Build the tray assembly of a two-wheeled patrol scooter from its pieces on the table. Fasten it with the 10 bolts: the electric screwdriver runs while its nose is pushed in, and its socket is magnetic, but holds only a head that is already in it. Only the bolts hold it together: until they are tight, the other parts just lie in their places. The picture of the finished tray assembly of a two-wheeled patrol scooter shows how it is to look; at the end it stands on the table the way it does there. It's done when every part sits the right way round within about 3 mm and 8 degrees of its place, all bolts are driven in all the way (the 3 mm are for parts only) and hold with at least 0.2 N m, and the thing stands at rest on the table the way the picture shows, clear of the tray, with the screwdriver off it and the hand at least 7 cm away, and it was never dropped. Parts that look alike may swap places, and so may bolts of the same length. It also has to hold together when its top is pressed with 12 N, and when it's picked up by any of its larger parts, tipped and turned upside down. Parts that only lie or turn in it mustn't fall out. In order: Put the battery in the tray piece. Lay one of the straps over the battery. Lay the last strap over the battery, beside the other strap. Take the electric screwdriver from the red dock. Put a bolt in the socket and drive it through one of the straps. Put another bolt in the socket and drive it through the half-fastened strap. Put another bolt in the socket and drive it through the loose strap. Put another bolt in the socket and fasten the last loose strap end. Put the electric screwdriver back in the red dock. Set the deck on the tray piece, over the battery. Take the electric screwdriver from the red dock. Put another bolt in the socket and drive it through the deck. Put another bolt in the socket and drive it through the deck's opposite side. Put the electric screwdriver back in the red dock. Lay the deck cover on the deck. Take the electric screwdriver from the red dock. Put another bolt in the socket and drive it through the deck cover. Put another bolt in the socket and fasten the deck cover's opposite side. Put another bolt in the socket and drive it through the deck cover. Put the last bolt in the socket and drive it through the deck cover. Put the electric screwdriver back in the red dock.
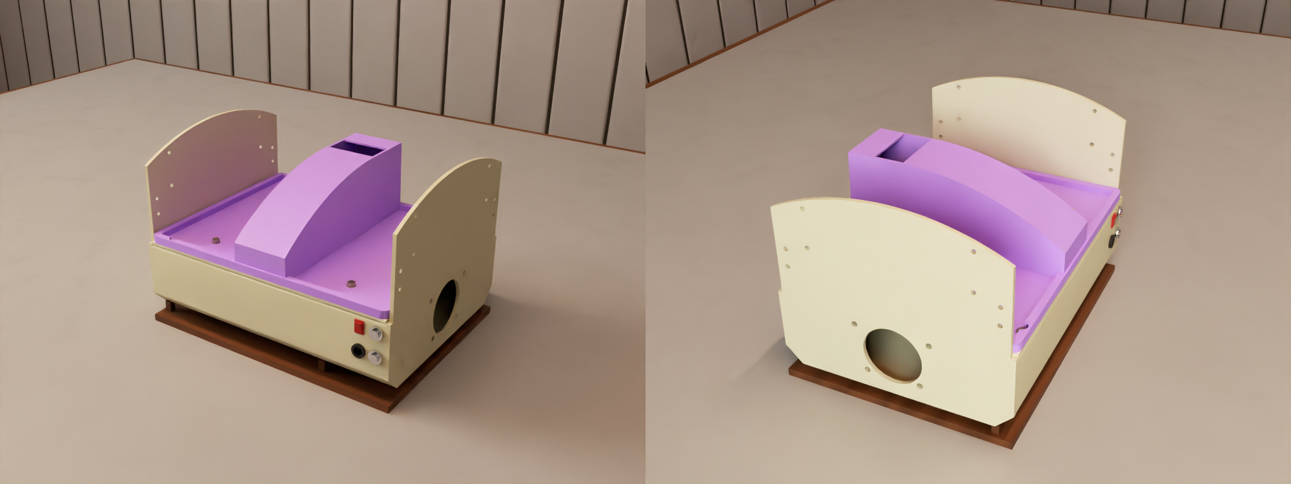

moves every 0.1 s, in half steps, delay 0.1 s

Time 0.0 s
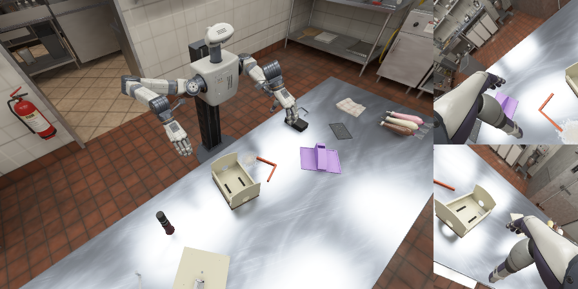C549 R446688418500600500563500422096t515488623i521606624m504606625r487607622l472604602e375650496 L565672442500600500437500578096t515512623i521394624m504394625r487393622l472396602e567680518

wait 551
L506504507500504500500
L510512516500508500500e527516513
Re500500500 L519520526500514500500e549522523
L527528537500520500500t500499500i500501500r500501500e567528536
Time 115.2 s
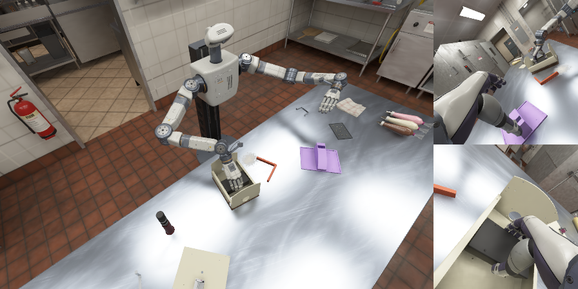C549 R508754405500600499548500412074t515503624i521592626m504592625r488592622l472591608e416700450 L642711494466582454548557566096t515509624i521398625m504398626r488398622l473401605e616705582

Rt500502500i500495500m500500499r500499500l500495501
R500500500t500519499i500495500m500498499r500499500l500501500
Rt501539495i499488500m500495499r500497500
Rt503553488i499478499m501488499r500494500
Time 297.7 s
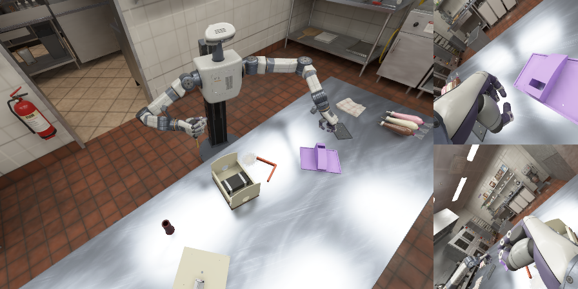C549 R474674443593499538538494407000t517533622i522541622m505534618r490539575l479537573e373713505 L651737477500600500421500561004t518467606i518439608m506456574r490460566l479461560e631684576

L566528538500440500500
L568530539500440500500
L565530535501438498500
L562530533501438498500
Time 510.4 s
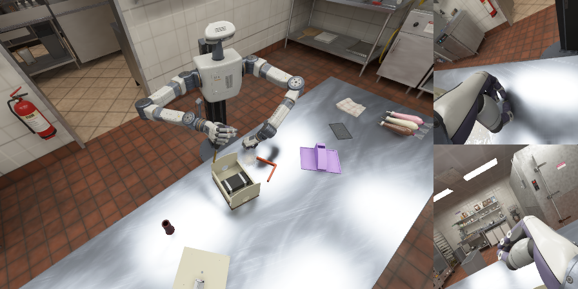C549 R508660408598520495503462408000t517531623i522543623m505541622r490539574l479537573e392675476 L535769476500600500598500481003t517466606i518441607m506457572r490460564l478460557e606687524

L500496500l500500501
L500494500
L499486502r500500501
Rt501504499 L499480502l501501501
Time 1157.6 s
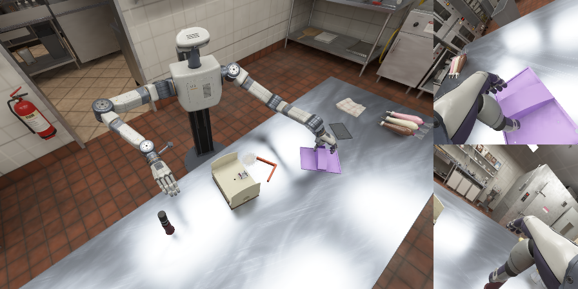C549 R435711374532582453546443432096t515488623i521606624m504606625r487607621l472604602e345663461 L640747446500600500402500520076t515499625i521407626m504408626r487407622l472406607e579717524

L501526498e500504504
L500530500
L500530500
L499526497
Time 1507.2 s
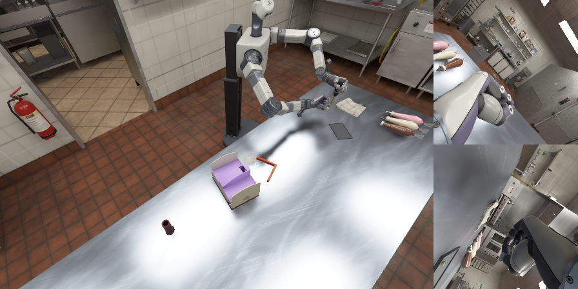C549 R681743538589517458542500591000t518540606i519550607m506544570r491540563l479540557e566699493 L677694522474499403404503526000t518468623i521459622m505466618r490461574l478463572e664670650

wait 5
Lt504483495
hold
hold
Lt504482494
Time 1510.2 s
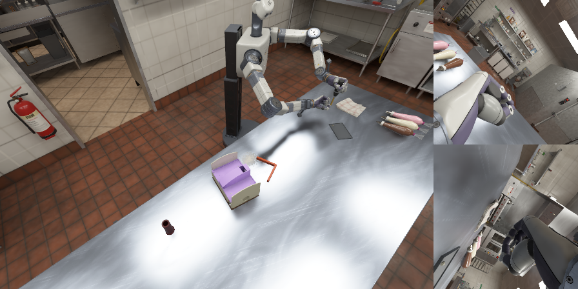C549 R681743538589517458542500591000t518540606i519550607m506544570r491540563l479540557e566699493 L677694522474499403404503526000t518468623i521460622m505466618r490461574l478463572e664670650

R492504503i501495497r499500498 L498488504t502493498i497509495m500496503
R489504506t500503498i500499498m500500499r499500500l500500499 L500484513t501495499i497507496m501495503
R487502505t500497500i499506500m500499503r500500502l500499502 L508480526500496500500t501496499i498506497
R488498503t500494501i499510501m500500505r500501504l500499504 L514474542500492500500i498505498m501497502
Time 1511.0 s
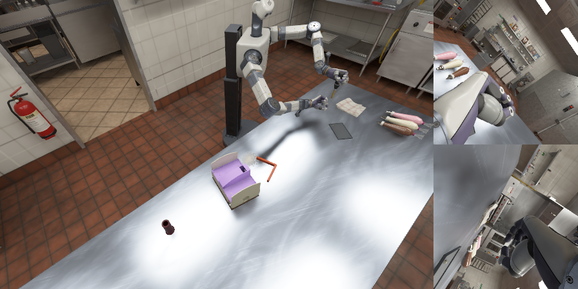C549 R677741538589517459542500591003t518534606i518560608m506543574r490541565l478539559e562697491 L681686537483499401402503517000t517471623i519460622m506460622r490461574l478462572e666660666

R503450475 L524480591501484498500t501496499
R506448474 L525480587501484498500i499503499
R508448473 L528476586501484498500
R506446472e492460489 L528476586500484500500
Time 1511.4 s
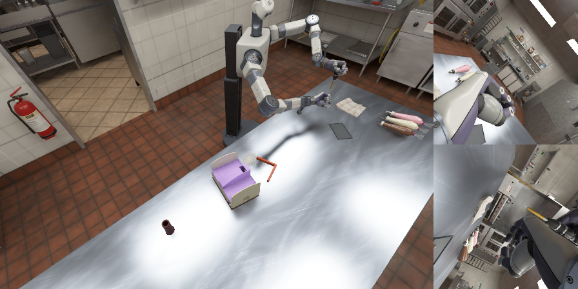C549 R678732533589517458542500591003t518534606i518560608m507543574r490540566l479539559e560692489 L687682554494498400400504506000t517471623i521459622m506459622r490461574l478463572e666657678

R506444469 L528478591500484500500
R506446472 L526480590500484500500
R507452475 L526484590501484498500
R507458477 L527482592501482498500
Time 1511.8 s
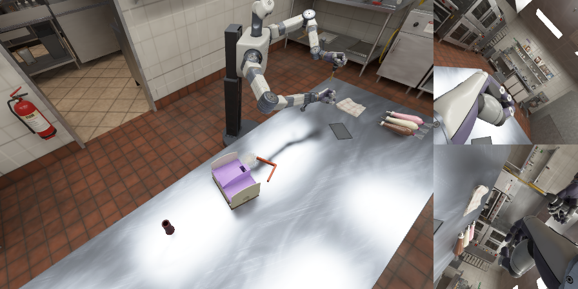C549 R679719526589517459542500591003t518534606i518560608m507543574r490540566l479539559e557683487 L694678576508498400400504492000t517471623i522459622m506459622r490461574l478463572e662653699

R503468479 L528482595500482500500
R501476485 L526482590500484500500e466494572
R502484492 L525484583501486498500
R502492496 L520488565502488501500
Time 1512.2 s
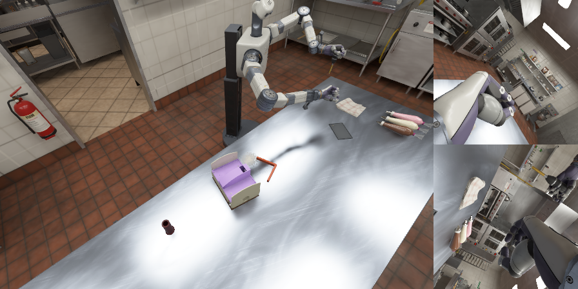C549 R680713523589517459542500591003t518534606i518560608m507543574r490540566l479539559e556680486 L700674594519497402402504481000t517471623i522459622m506459622r490461574l478463572e657652711

L516490550502490501500
L511492534
L505496518500496500500
L501498507
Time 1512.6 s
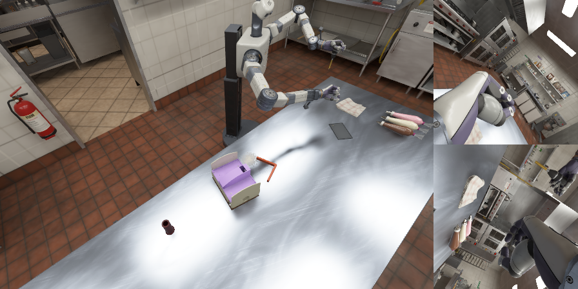C549 R680712522589517459542500591003t518534606i518560608m507543574r490540566l479539559e556679486 L704672606526498403404505474000t517471623i522459622m506459622r490461574l478463572e651653720

hold
Lt502497499
L500498500
hold
Lt501497500
B499498500
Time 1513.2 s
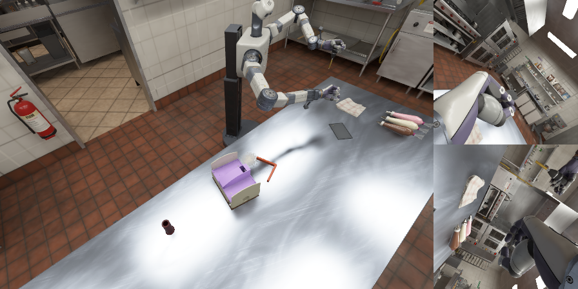C549 R680712522589517458542500591003t518534606i518560608m507543574r490540566l479539559e556679486 L704672607527497404404504473000t518471623i522459622m506459622r490461574l478463572e651653721

B497494499
B494489499
B491484498
B488479497
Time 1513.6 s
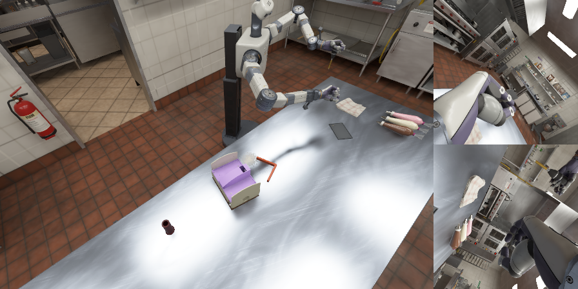C549 R679712520589517458542500591003t518534606i518560608m507543574r490540566l479539559e554679484 L702672605527497404404504473000t518471623i522459622m506459622r490461574l478463572e649653719

B485474497
B483469497
B480465496
B478461495
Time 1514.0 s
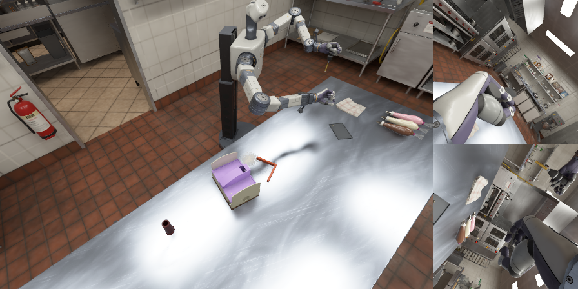C549 R668712511589517458543500590003t518534606i518560608m507543574r490540566l479539559e543679476 L692672596526497403404504474000t518471623i522459622m506459622r490461574l478463572e640653710

B476456494
B474453494
B473450494
B471446494
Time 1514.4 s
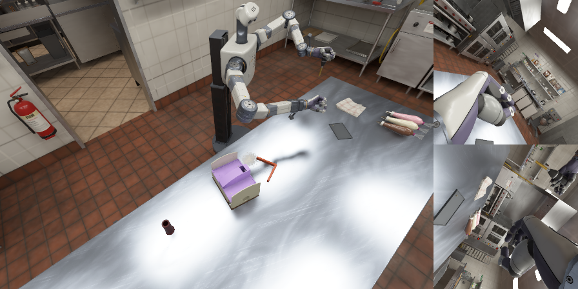C549 R649712495588517456545500590003t518534606i518560608m507543574r490540566l479539559e523679463 L675672579524497403403504476000t518471623i522459622m506459622r490461574l478463572e625653695

Lt502497499 B470443493
B470441493
B468439493
B468438493
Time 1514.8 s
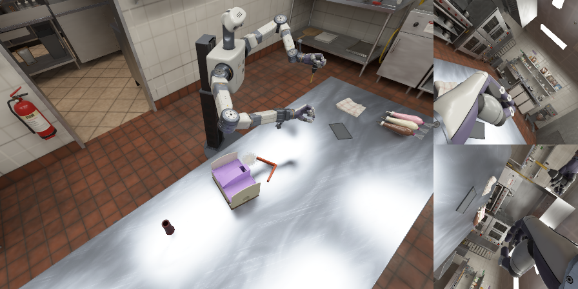C549 R625712475587517454546500589003t518534606i518560608m507543574r490540566l479539559e499679445 L652672558522497403403504478000t518471623i522459622m506459622r490461574l478463572e605653675

Lt501497500 B468436492
B468435492
R498500499 B468435492
B468435493
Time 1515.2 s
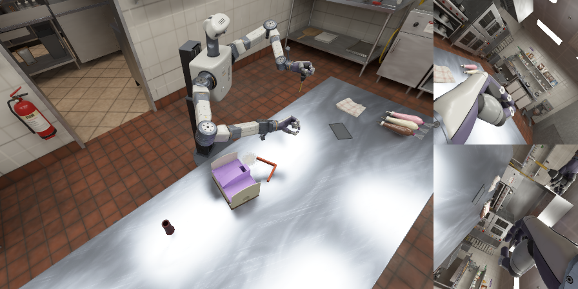C549 R594712449586517452549500587003t518534606i518560608m507543574r490540566l479539559e463679420 L624672532520497402402504480000t518471623i522459622m506459622r490461574l478463572e576653647

B470435493
B470436492
B471437492
B473439493
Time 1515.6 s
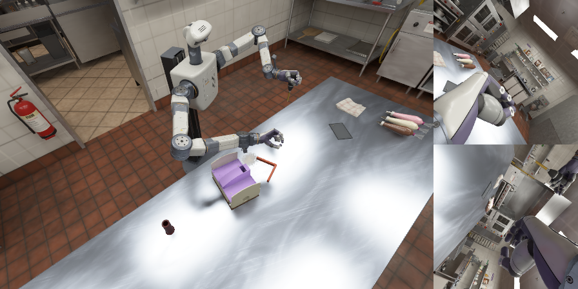C549 R570712429585517450550500586003t518534606i518560608m507543574r490540566l479539559e442679405 L601672511518497402402504482000t518471623i522459622m506459622r490461574l478463572e559653630

B473441494
B475444494
B477446494
B479450494
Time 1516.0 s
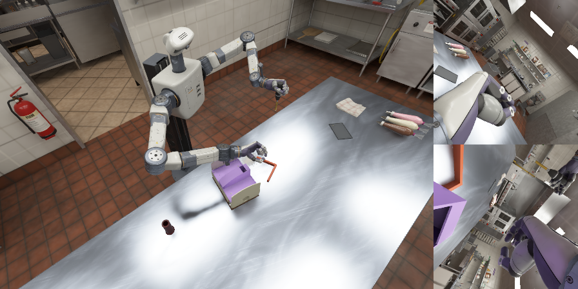C549 R545712409584517449552500585003t518534606i518560608m507543574r490540566l479539559e417679387 L578672490516497401401504484000t518471623i522459622m506459622r490461574l478463572e539653610

B481454494
B483459495
B484463496
B487468497
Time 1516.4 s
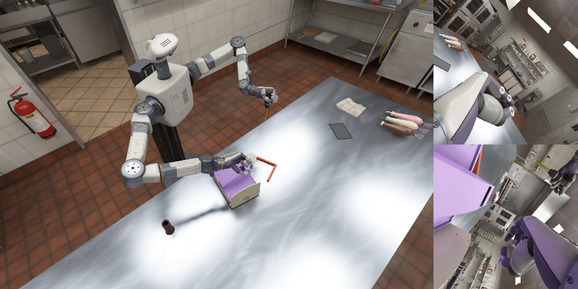C549 R525712392583517447554500584003t518534606i518560608m507543574r490540566l479539559e397679373 L560672473514497401401505486000t518471623i522459622m506459622r490461574l478463572e523653593

B489472497
B491477497
B493482498
B495488499
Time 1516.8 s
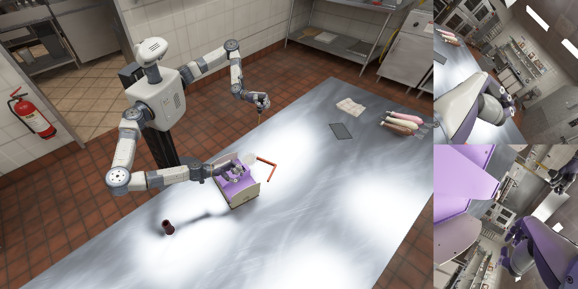C549 R514712383583517446554500584003t518534606i518560608m507543574r490540566l479539559e386679365 L549672463513497401401505487000t518471623i522459622m506459622r490461574l478463572e513653584

B497494499
hold
hold
hold
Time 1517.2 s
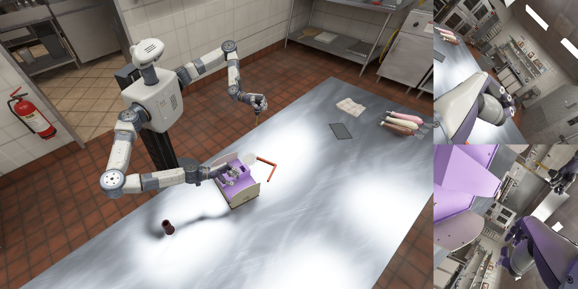C549 R510712380582517446555500584003t518534606i518560608m507543574r490540566l479539559e382679363 L546672460513497401401505487000t518471623i522459622m506459622r490461574l478463572e510653581

hold
hold
hold
hold
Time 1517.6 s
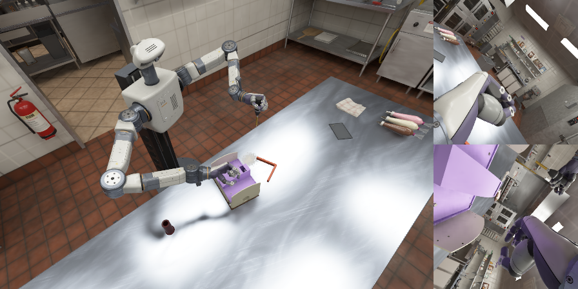C549 R511712380582517446555500584003t518534606i518560608m507543574r490540566l479539559e382679363 L546672461513497401401504487000t518471623i522459622m506459622r490461574l478463572e510653581

hold
hold
hold
hold
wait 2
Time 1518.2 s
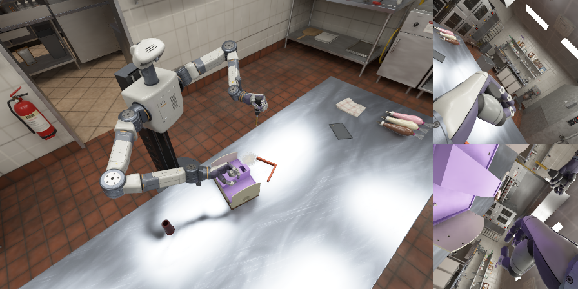C549 R511712380582517446555500584003t518534606i518560608m507543574r490540566l479539559e382679363 L546672461513497401401504487000t518471623i522459622m506459622r490461574l478463572e510653581

hold
Lt502496499
hold
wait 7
Lt501497499
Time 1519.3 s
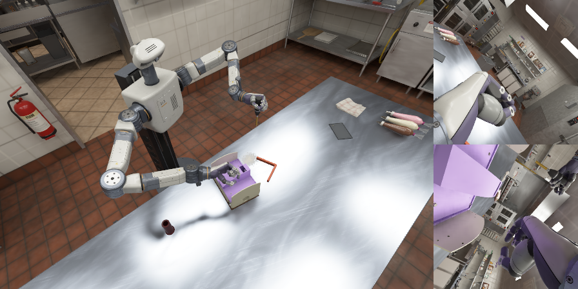C549 R511712380582517446555500584003t518534606i518560608m507543574r490540566l479539559e382679363 L546672461513497401401504487000t519471623i522459622m506459622r490461574l478463572e510653581

hold
hold
Lt501497500
hold
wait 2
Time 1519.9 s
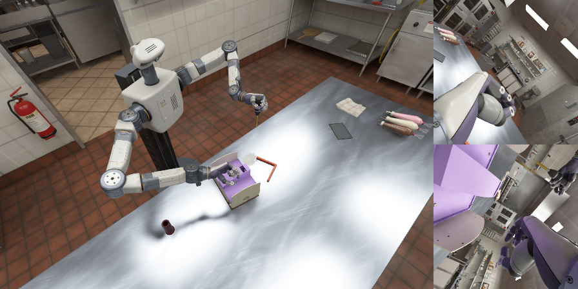C549 R511712380582517446555500584003t518534606i518560608m507543574r490540566l479539559e382679363 L546672461513497401401504487000t519471623i522459622m506459622r490461574l478463572e510653581

Lt501496499
hold
hold
hold
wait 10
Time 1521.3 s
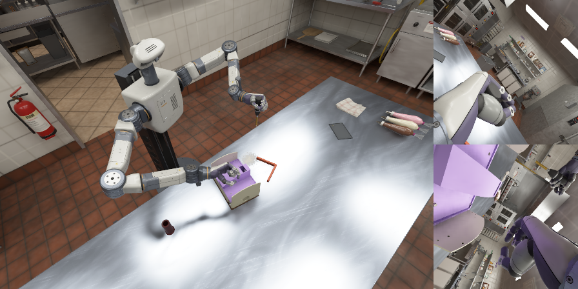C549 R511712380582517446555500584003t518534606i518560608m507543574r490540566l479539559e382679363 L546672461513497401401504487000t519471623i522459622m506459622r490461574l478463572e510653581

hold
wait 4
R500500500 L499498497
R502502496504502502500 L497498492
R505504494508504502500 L494498480
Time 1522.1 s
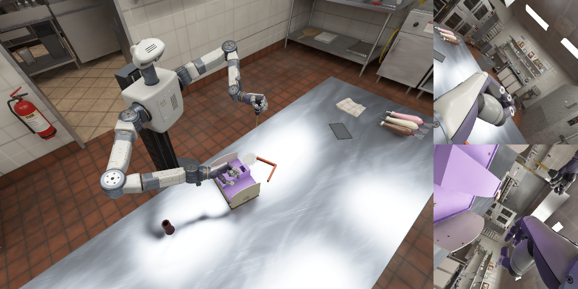C549 R511712380582517446555500584003t518534606i518560608m507543574r490540566l479539559e382679363 L546672460513497401401504487000t519471623i522459622m506459622r490461574l478463572e510653581

R510508487513506501500 L492496461502502501500
R515514483519510502500 L490498442
R517516477524512505500 L487502425502504501500
R519520474528514506500 L481504414
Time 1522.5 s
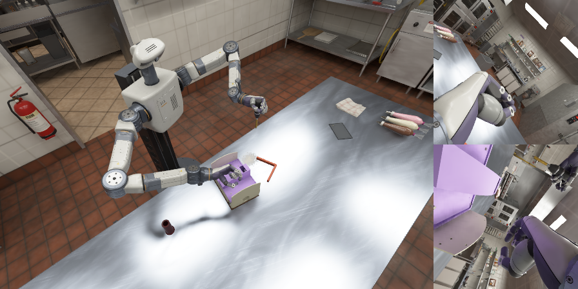C549 R513714377579525444560492580003t518534606i518560608m507543574r490540566l479539559e385680363 L544672451511497401401504488000t519471623i522459622m506459622r490461574l478463572e515651569

R524522473531516506500 L478502406503504499500
R525522474532516506500 L477500403
R525522474531516506500 L480500407502502501500
R524522472531516506500 L482498407500504500500
